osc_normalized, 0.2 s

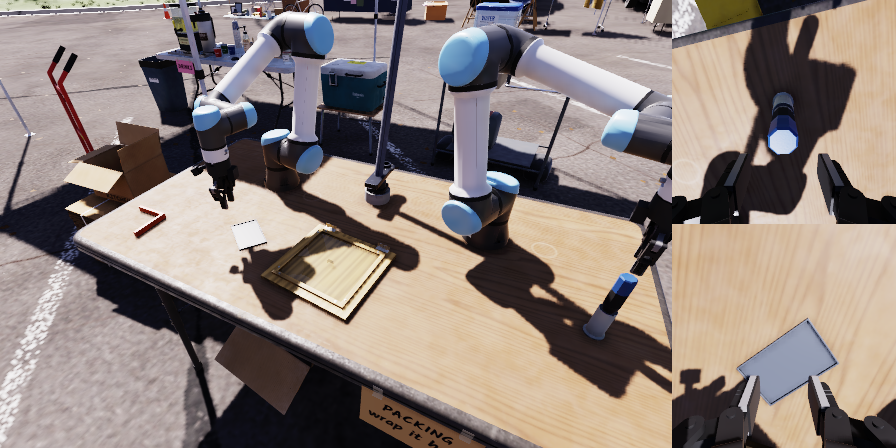R 433 -359 151, 0 0 -100, -96 -28 0, 41. L 341 731 252, 1 0 -100, 98 -22 1, 55. Camera 1122 430 773, -70 -39 -60, -47 88 -3

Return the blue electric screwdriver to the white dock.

done
